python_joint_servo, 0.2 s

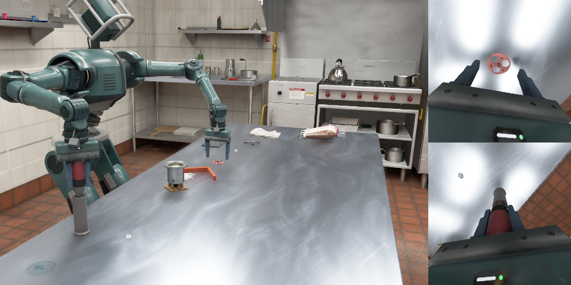R joints 77 85 -84 71 -89 82 -150, 377 -631 153, 0 -1 -100, -70 -71 1, 35. L joints 92 29 -126 79 -80 56 -44, 517 197 35, -1 0 -100, -100 0 1, 83. Torso joints 394. Base. Camera 1100 -1589 553, -31 92 -24, 95 32 1
right.servo_j([1.338, 1.486, -1.471, 1.238, -1.551, 1.434, -2.611])
right.gripper.move(0.035)
left.servo_j([1.611, 0.505, -2.206, 1.379, -1.391, 0.981, -0.768])
left.gripper.move(0.083)
torso.move(0.394)
base.move(0.000, 0.000, 0.000)

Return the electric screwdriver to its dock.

right.servo_j([1.330, 1.488, -1.474, 1.243, -1.548, 1.423, -2.606])
right.gripper.move(0.000)
left.servo_j([1.611, 0.506, -2.206, 1.379, -1.391, 0.980, -0.768])
